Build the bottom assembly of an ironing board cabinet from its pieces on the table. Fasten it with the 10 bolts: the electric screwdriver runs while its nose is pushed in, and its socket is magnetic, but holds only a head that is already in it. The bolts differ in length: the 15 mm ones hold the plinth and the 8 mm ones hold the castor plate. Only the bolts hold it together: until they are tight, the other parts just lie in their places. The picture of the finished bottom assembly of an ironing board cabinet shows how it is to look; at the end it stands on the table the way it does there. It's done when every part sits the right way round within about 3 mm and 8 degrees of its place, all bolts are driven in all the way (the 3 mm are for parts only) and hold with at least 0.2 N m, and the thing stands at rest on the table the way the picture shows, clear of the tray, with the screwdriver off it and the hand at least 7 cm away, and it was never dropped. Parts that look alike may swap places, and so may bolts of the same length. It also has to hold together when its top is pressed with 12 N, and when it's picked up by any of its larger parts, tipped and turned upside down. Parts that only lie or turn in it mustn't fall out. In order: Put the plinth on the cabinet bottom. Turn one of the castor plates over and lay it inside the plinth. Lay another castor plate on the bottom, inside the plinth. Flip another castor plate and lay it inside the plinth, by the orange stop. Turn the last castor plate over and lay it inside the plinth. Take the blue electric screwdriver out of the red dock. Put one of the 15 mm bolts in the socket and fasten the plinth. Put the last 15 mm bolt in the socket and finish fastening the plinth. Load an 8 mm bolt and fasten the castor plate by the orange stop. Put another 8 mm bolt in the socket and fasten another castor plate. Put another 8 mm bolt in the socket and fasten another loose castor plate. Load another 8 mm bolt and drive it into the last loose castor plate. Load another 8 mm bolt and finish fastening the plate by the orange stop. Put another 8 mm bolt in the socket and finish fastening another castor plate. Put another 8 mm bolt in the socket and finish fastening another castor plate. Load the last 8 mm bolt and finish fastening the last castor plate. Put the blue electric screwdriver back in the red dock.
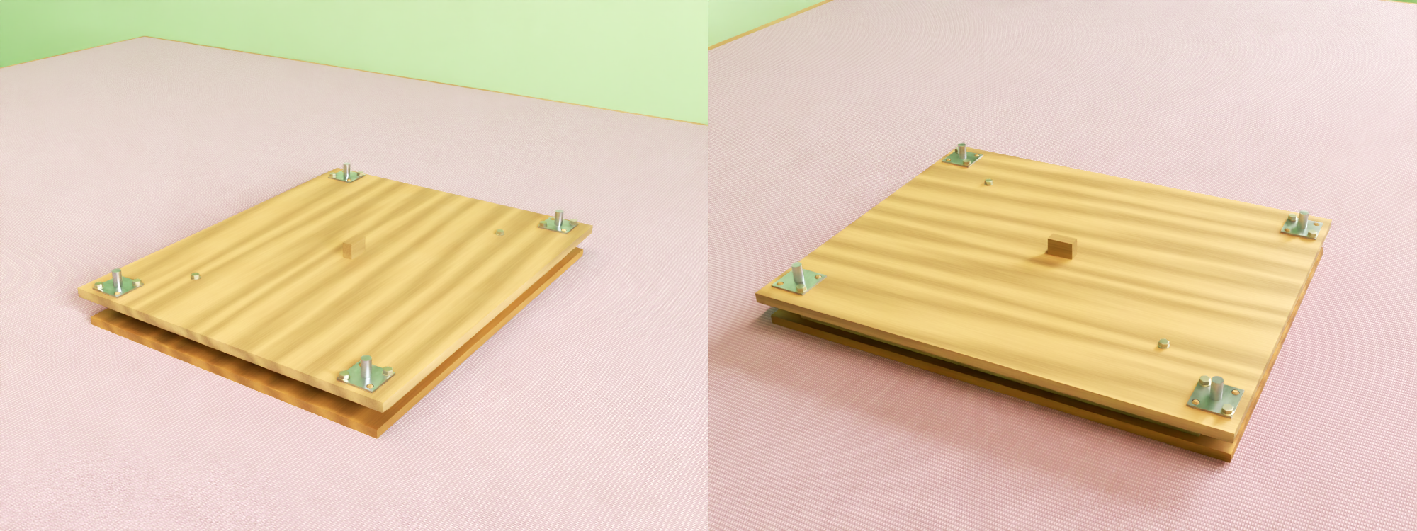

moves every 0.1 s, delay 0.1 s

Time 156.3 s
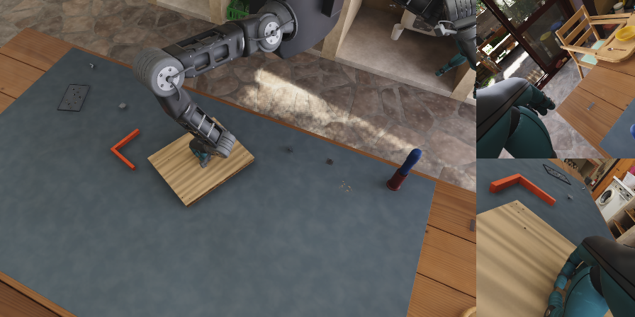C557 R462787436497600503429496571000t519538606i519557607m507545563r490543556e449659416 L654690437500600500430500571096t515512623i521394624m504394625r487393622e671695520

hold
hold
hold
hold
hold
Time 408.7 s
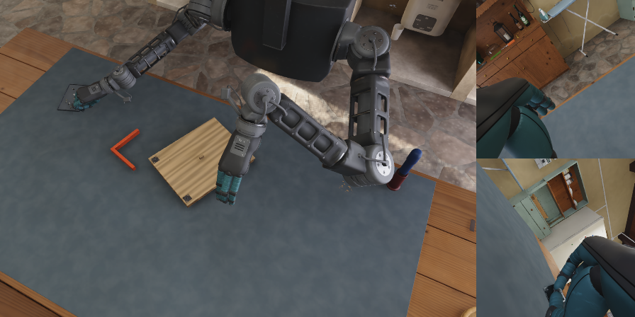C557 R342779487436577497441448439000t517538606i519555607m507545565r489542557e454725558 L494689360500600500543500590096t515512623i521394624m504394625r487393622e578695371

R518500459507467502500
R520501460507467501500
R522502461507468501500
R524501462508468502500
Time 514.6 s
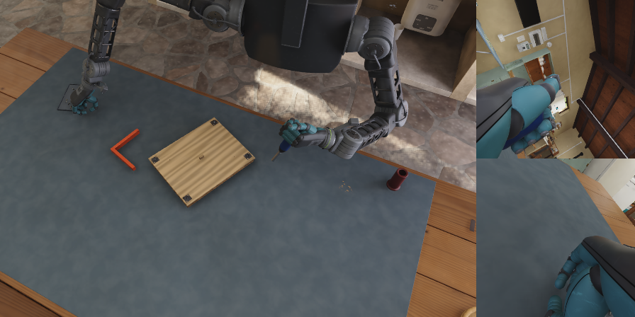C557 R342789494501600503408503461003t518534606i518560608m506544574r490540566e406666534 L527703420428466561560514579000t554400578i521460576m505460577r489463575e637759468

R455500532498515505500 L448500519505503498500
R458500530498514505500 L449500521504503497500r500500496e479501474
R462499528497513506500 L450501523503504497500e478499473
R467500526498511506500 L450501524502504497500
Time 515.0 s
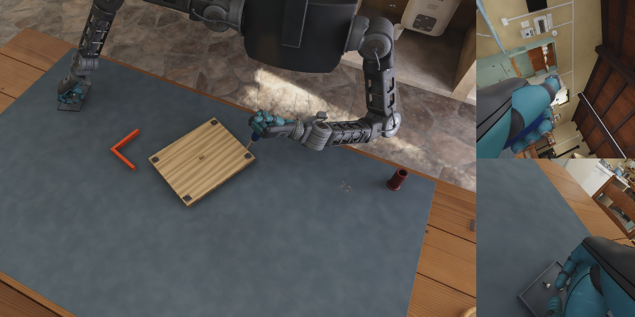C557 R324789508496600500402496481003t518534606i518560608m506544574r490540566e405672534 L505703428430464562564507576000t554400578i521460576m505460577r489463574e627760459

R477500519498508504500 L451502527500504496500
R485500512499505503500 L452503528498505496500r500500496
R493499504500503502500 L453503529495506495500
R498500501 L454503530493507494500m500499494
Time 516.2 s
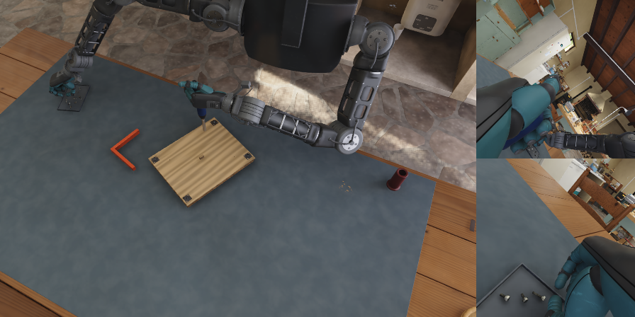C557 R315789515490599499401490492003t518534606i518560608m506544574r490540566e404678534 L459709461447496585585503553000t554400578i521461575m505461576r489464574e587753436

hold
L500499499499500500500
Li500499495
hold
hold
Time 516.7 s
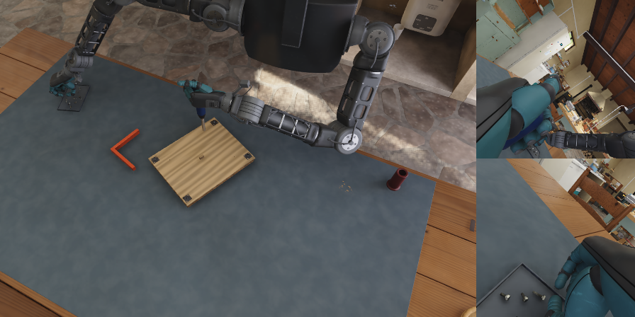C557 R315789515490599499401490492003t518534606i518560608m506544574r490540566e404678535 L459709461447497585585504553000t554400578i522461575m505461576r489464574e587752436

hold
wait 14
R499501499
R499504495499503500500
R500508492499505500500
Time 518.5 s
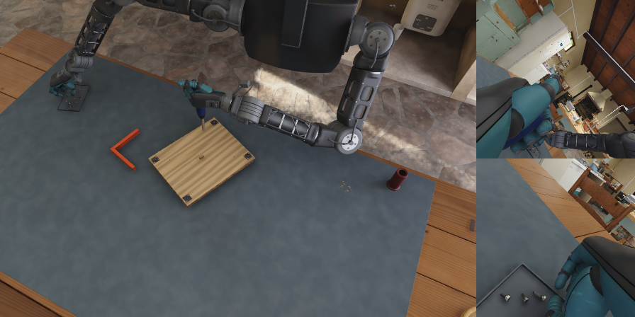C557 R315789515490599499401490493003t518534606i518560608m506544574r490540566e404678534 L459709461447497585585504553000t554400578i522461575m505461576r489464574e587752436

R500509493500504500500
R500509495500503500500
R500508498
R500506499
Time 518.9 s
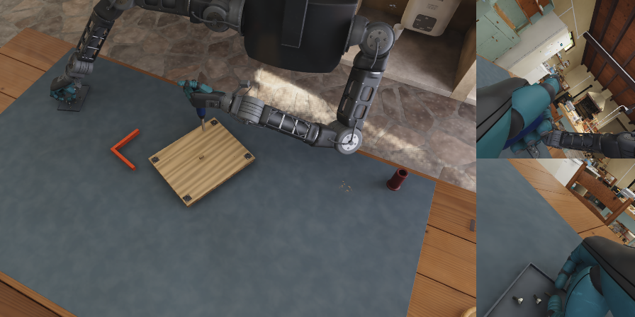C557 R315793512490600499401490499003t518534606i518560608m506544574r490540566e404682533 L459709461447497585584504553000t554400578i522461575m505461576r489464574e587752436

hold
hold
hold
hold
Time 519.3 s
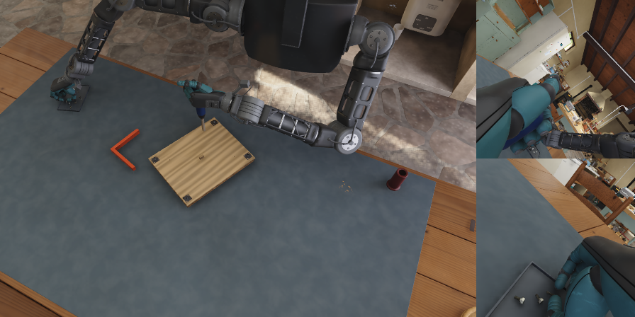C557 R315793512490599499401490499003t517534606i518560607m506544574r490540566e404683533 L459709461447497585585504553000t554400578i522461575m505461576r489464574e587752436

hold
hold
hold
Ri499501501
R501501499
hold
hold
hold
Ri499501501
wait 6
Ri499502501
hold
hold
R501501500
R502501500
R503501500
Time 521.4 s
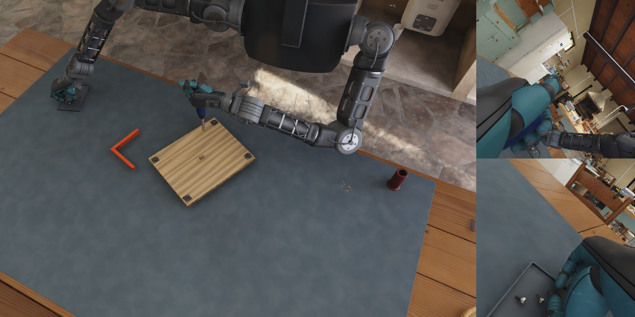C557 R315793512490599499401490499003t517534606i518561608m506544574r490540566e404683533 L459709461447497585584504553000t554400578i522461575m505461576r489464574e587752436

hold
hold
R501500500t500504500i501495500
hold
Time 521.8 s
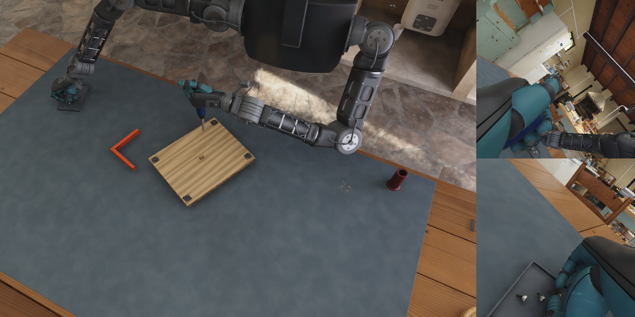C557 R315793512490599499401490499004t517534606i518561608m506544574r490540566e404682533 L459709461447497585584504553000t554400578i522461575m505461576r489464574e587752436

R500501500i501494499
Ri500494499
Ri500495499
Rt500501500i501496500
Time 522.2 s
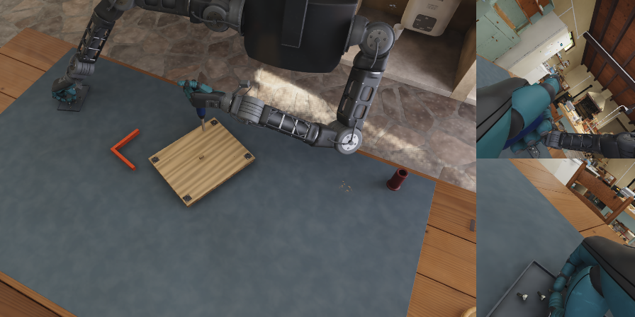C557 R316794512490599499401490499000t517538606i519554608m506544574r490540566e404682533 L459709461447497585584504553000t554400578i522461575m505461576r489464574e587752436

Rt500503500i500498500
Rt500504500
R500501500t500501499i500498499
Ri501497498m500500497r500500498
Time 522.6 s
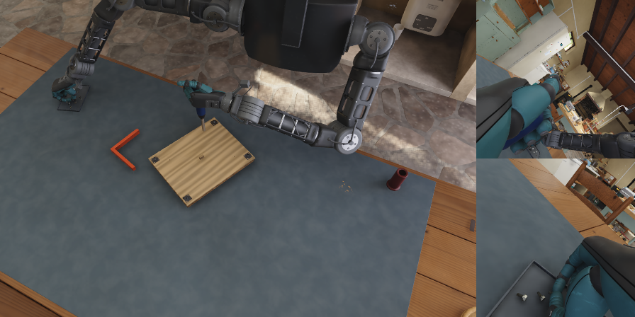C557 R316793512490599499401490499000t517539607i519552608m506544574r490540566e404682533 L459709461447497585585504553000t554400578i522461575m505461576r489464574e587752436

Rr500500497
Rt501502499i501497498m500500497
Ri500497499m500500497r500500497
Rm500500497
Rm500500497r500501498
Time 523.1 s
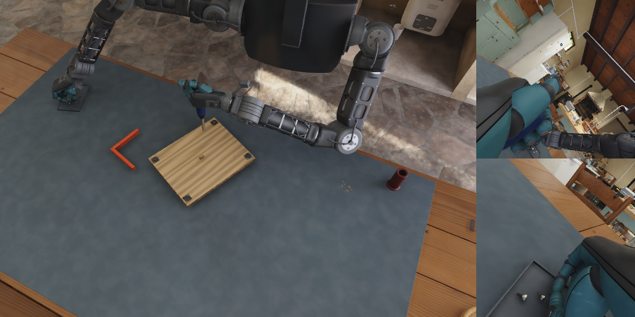C557 R316794512490599499401490499000t518538606i520551608m506544570r490541562e404682533 L459709461447497585585504553000t554400578i522461575m505461576r489464574e587752436

Rr500501498
hold
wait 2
R500500500
R500498500
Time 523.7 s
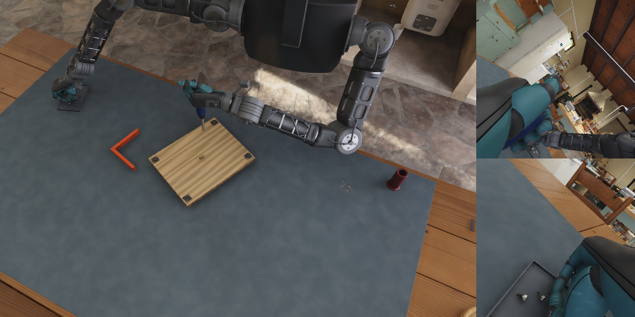C557 R316794512490599499401490499000t518538606i519551608m506544567r490542560e404682533 L459709461447497585584504553000t554400578i522461575m505461576r489464574e587752436

R500496499
R500492500
R499489500
R499486501
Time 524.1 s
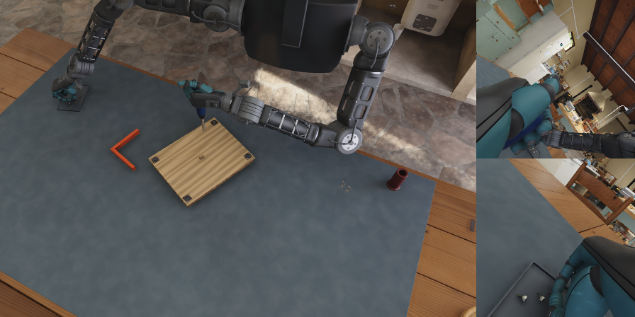C557 R316792512490600499401490499000t518538606i519551608m506544567r490542560e404681533 L459709461447497585584504553000t554400578i522461575m505461576r489464574e587752436

R500488501
hold
R500498500
hold
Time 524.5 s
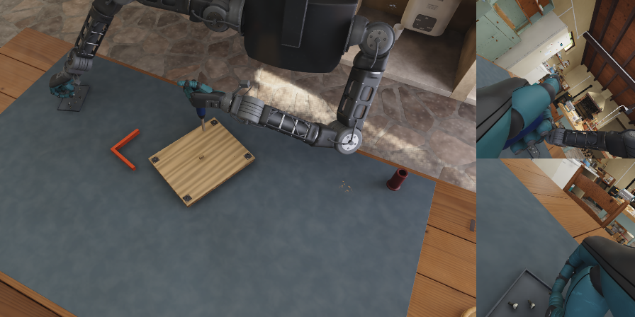C557 R316788512490599499401490499000t518538606i519551608m506544567r490542560e404677533 L459709461447497585585504553000t554400578i522461575m505461576r489464574e587752436

hold
hold
R500500500
Rt500502499
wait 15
Ri501497498
hold
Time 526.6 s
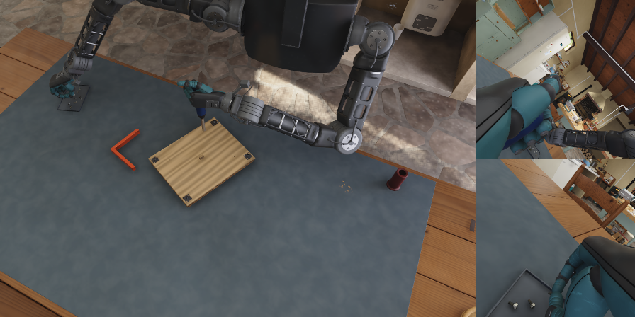C557 R316788512490599499401490499000t518538606i519551608m506544567r490542560e404677533 L459709461447497585585504553000t554400578i522461575m505461576r489464574e587752436

Rt499502499
hold
hold
Rt500502499
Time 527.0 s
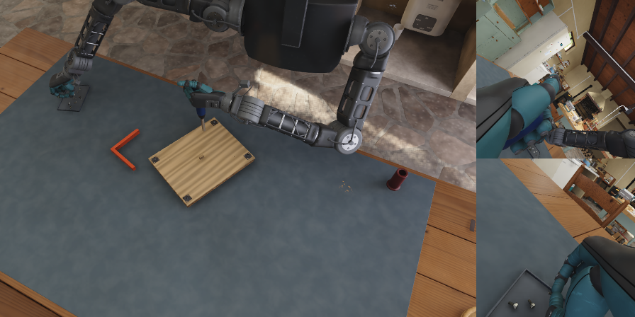C557 R316788512490599499401490499000t517538606i520551608m506544567r490542560e404677533 L459709461447497585585504553000t554400578i522461575m505461576r489464574e587752436

hold
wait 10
Rt501502499
hold
hold
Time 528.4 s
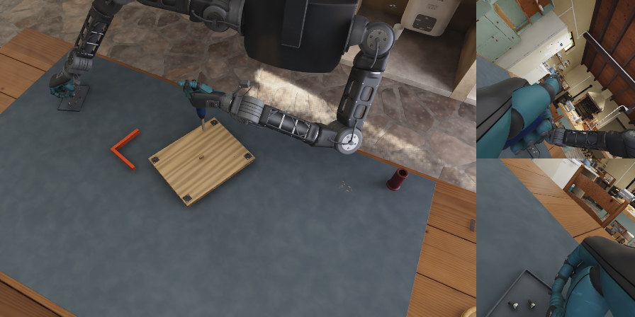C557 R316788512490599499401490499000t517538606i520551608m506544567r490542560e404677533 L459709461447497585585504553000t554400578i522461575m505461576r489464574e587752436

hold
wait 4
R504500497500497499500
R511500492501491497500
R516499488502485495500
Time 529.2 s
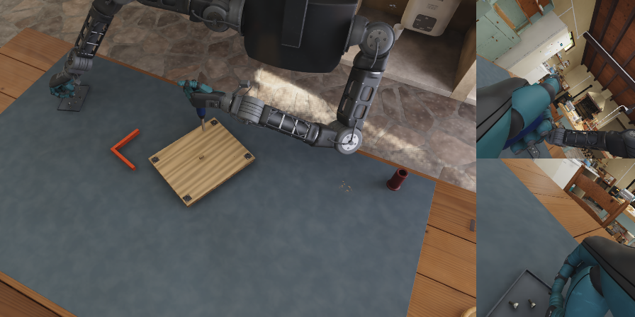C557 R316788512490600499401490497000t518538606i520551608m506544567r490542560e404676534 L459709461447497585585504553000t554400578i522461575m505461576r489464574e587752436

R518499486502482495500
R520499485501482495500
R521499485501482495500
R521499486501481495500
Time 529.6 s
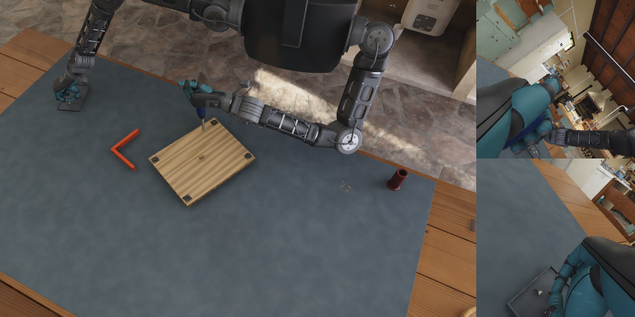C557 R324787506497600500403497474000t518538606i520551608m506544567r490542560e405673534 L459709461447497585585504553000t554400578i522461575m505461576r489464574e587752436

R522499486500481495500
R521498486500481495500
R521498485500481495500
R520498486500481496500
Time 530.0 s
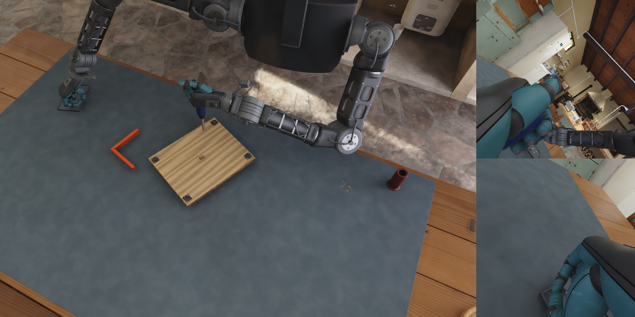C557 R333787500504600500414504449000t518538606i520551608m506544567r490542560e406670535 L459709461447497585585504553000t554400578i522461575m505461576r489464574e587752436

R521498486499481496500
R522499486498481497500
R521499486498481497500
R521499486498481497500
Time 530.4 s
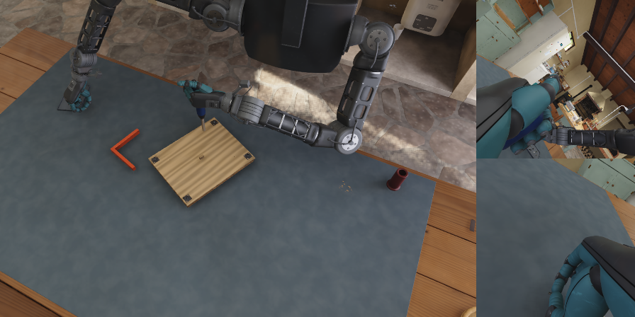C557 R342786494508600501432507427000t518538606i520551608m506544567r490542560e406668536 L459709461447497585585504553000t554400578i522461575m505461576r489464574e587752436

R521498486498481498500
R521497486497481498500
R521497487497481498500
R521498487496482498500
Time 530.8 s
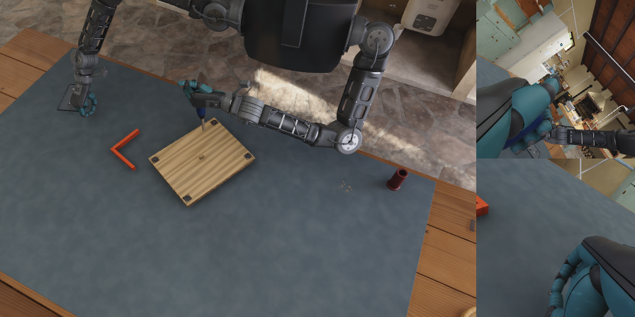C557 R351785488511599501454506411000t518538606i520551608m506544567r490542560e407668537 L459709461447497585585504553000t554400578i522461575m505461576r489464574e587752436

R522500487495482499500
R522500488495481499500
R522499489495481499500
R522498489495482499500
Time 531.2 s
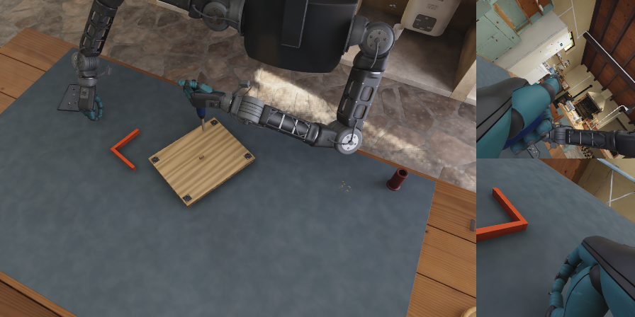C557 R360785483512599498480500402000t518538606i520551608m506544567r490542560e406669537 L459709461447497585585504553000t554400578i522461575m505461576r489464574e587752436

R523498489494482500500
R523498489494482500500
R523497490493482500500
R523497489493482500500
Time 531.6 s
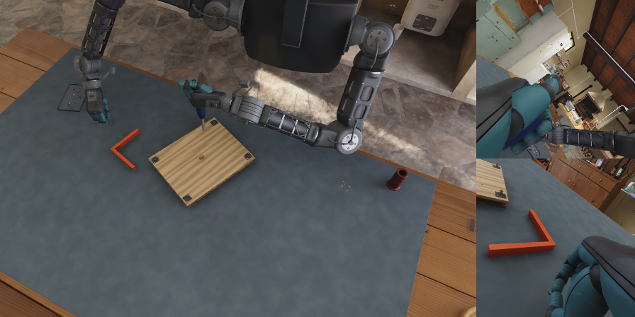C557 R370784478513599493506492400000t518538606i520551608m506544567r490542560e406671538 L459709461447497585585504553000t554400578i522461575m505461576r489464574e587752436

R522497489492482500500
R522497489492483500500
R521497490491483501500
R521497490491483501500
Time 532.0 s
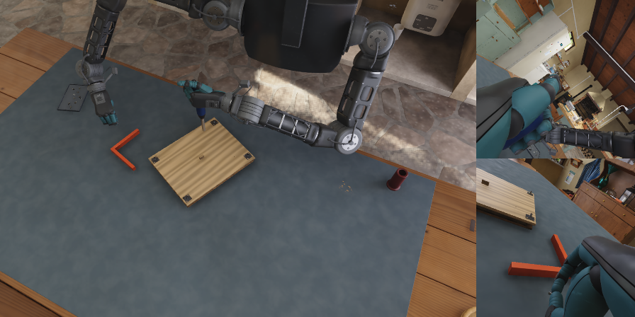C557 R379782474515598486531482407000t518538606i520551608m506544567r490542560e406673538 L459709461447497585585504553000t554400578i522461575m505461576r489464574e587752436

R522497491491483501500
R522496490490483500500
R523496489490484500500
R523496489490484501500
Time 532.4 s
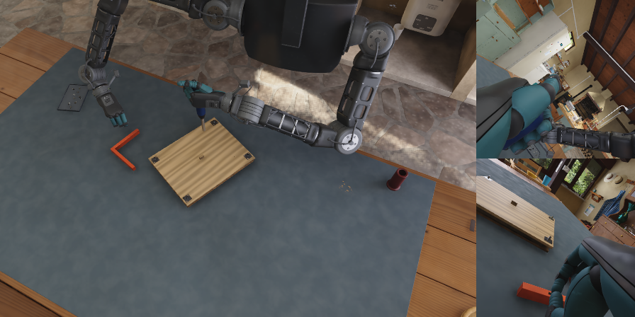C557 R388781469518596477553470420000t518538606i520551608m506544567r490542560e405675537 L459709461447497585585504553000t554400578i522461575m505461576r489464574e587752436

R523496490489484501500
R523496491488485501500
R523497492488485501500
R523497492488485501500
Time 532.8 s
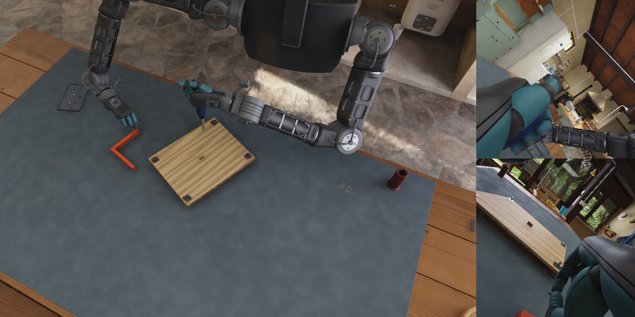C557 R398779465523591466569460440000t518538606i520551608m506544567r490542560e405677537 L459709461447497585585504553000t554400578i522461575m505461576r489464574e587752436

R523497491488485501500
R522497491488485501500
R522496492488485500500
R522496493487486500500
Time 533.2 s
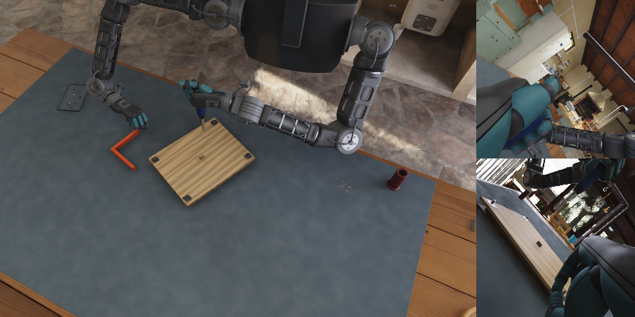C557 R408778461529585457581453464000t518538606i520551608m506544567r490542560e404681536 L459709461447497585585504553000t554400578i522461575m505461576r489464574e587752436

R522496493487486501500
R521496493487486501500
R521495493487487501500
R521495493486487500500
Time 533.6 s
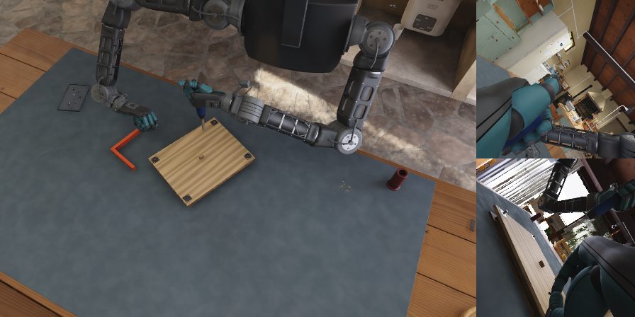C557 R417775458538577448586450490000t518538606i520551608m506544567r490542560e404684534 L459709461447497585585504553000t554400578i522461575m505461576r489464574e587752436

R522495492486487500500
R522496492486487500500
R521496492486487501500
R521496493485487501500
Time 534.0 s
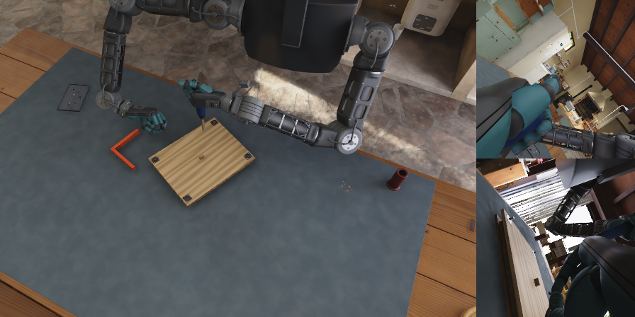C557 R427773454548566442586451516000t518538606i520551608m506544567r490542560e403688532 L459709461447497585585504553000t554400578i522461575m505461576r489464574e587752436

R522495493485488500500
R523496492485488500500
R522496492485488500500
R521496492486488500500
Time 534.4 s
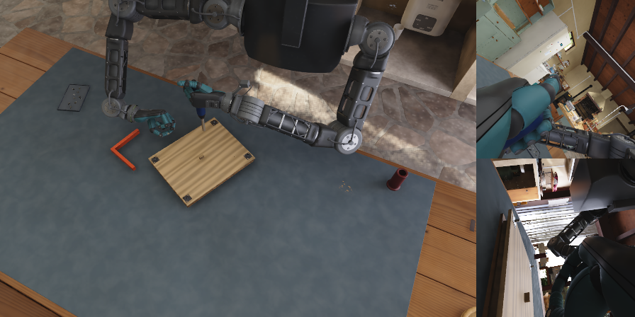C557 R436771451558553438581458541000t518538606i520551608m506544567r490542560e403692530 L459709461447497585585504553000t554400578i522461575m505461576r489464574e587752436

R521496492486488500500
R521495492485488500500
R522495492485488500500
R521494492485488500500
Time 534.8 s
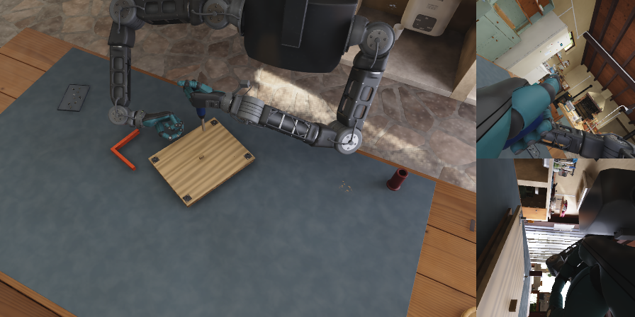C557 R445769448569540439572470562000t518538606i520551608m506544567r490542560e403697526 L459709461447497585585504553000t554400578i522461575m505461576r489464574e587752436

R521495493485488499500
R521495494485488499500
R522494493485489499500
R522492494487491499500
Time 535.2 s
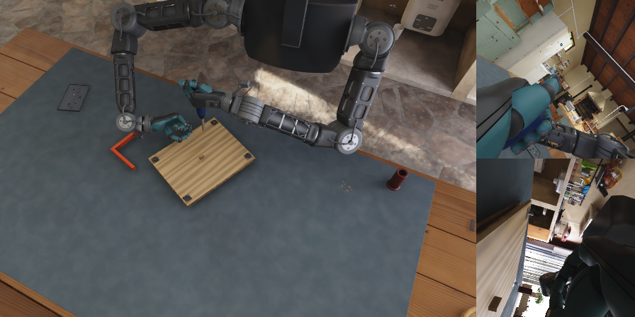C557 R455766445579527445560485579000t518538606i520551608m506544567r490542560e403702522 L459709461447497585585504553000t554400578i522461575m505461576r489464574e587752436

R520492498491493500500
R516492501496496500500
R513492503
R508495502500500500500
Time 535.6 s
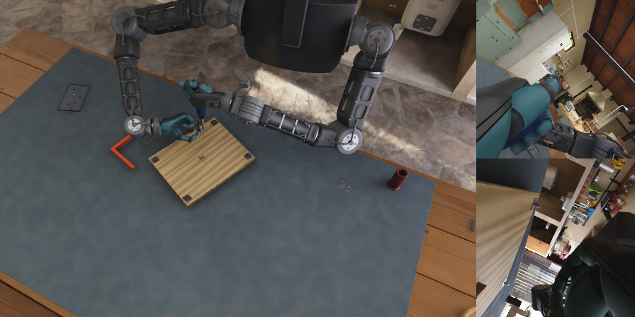C557 R463762444585519450551496586000t518538606i520551608m506544567r490542560e404704520 L459709461447497585585504553000t554400578i522461575m505461576r489464574e587752436

R504498501
hold
hold
R499500500
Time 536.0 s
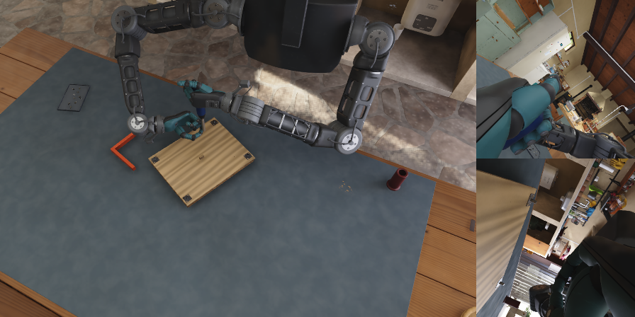C557 R466761444585519450551496586000t518538606i520551608m506544567r490542560e403704521 L459709461447497585585504553000t554400578i522461575m505461576r489464574e587752436

hold
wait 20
Rt501502499
hold
hold
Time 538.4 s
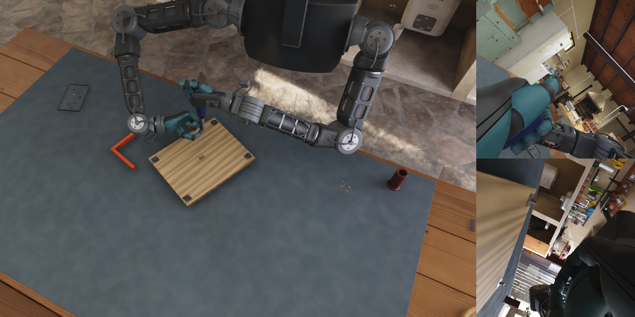C557 R465761444585519450551496586000t518538606i520551608m506544567r490542560e403704521 L459709461447497585585504553000t554400578i522461575m505461576r489464574e587752436

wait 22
L500499499
L499498498
hold
L500499500499500500500
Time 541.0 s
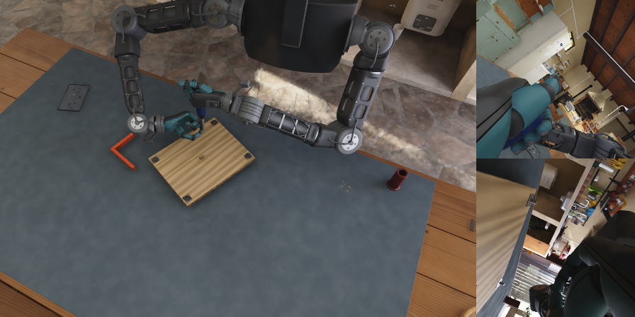C557 R466761444585519450551496586000t518538606i520551608m506544567r490542560e403704521 L459709461447497585584504553000t554400578i522461575m505461576r489464574e587752436

L500499500
hold
hold
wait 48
L501499500499502500500
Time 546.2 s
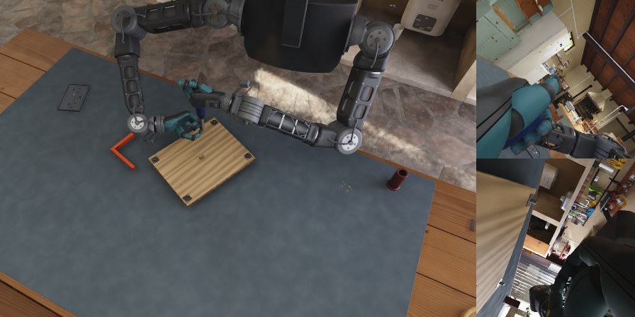C557 R465761444585519450551496586000t518538606i520551608m506544567r490542560e403704521 L459708461447497585584504553000t554400578i522461575m505461576r489464574e586752436

L503498501500507499500
L503497501500511499500
L500497498499510500500
L496499497499507500500
